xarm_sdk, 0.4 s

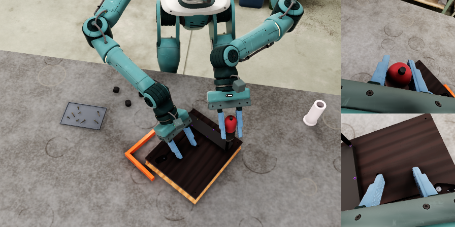R 652 -137 826, 49 39 -78, 63 -78 0, 56. L 706 -24 1001, 78 4 -63, -3 -99 -10, 34. Base. Camera 1154 -239 1830, -54 6 -84, 10 100 0
right.set_servo_cartesian([651.5, -136.6, 825.7, 180.0, -38.7, 39.0])
right.set_gripper_position(431)
left.set_servo_cartesian([706.1, -24.1, 1001.3, -171.2, -50.7, -8.7])
left.set_gripper_position(259)
base.move(0.0, 0.0, 0.0)

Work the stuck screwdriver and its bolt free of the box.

right.set_servo_cartesian([649.6, -138.2, 807.0, 180.0, -36.8, 39.1])
right.set_gripper_position(433)
left.set_servo_cartesian([709.5, -21.4, 997.4, -172.8, -49.7, -6.9])
left.set_gripper_position(79)
